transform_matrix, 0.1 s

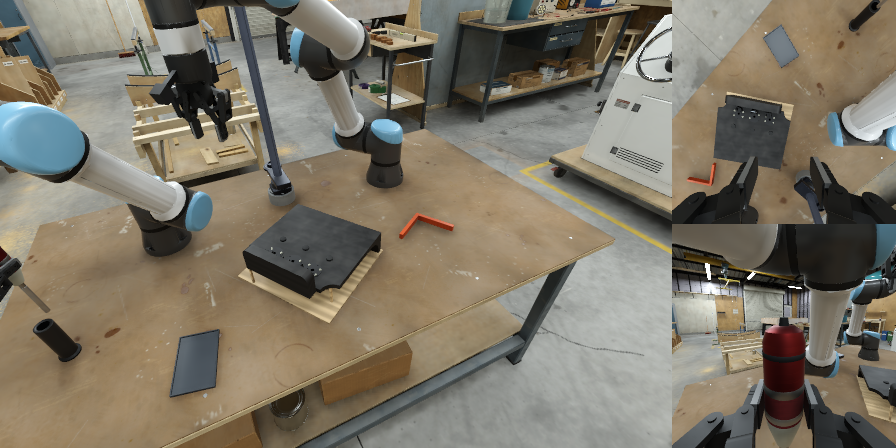R 399 -645 291, -85 52 -1, 52 85 0, 37. L 359 -199 456, -1 1 -100, -71 -71 0, 55. Camera 1076 -218 724, -72 29 -63, 41 91 -5
right matrix: -0.004 0.520 -0.854 0.399 0.007 0.854 0.520 -0.645 1.000 -0.003 -0.007 0.291; gripper: 0.037
left matrix: 0.706 -0.708 -0.009 0.359 -0.708 -0.706 0.009 -0.199 -0.012 0.000 -1.000 0.456; gripper: 0.055

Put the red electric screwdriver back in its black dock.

right matrix: 0.003 0.503 -0.865 0.400 -0.004 0.865 0.503 -0.663 1.000 0.002 0.004 0.281; gripper: 0.000
left matrix: 0.706 -0.708 -0.008 0.359 -0.708 -0.706 0.009 -0.199 -0.012 0.000 -1.000 0.456
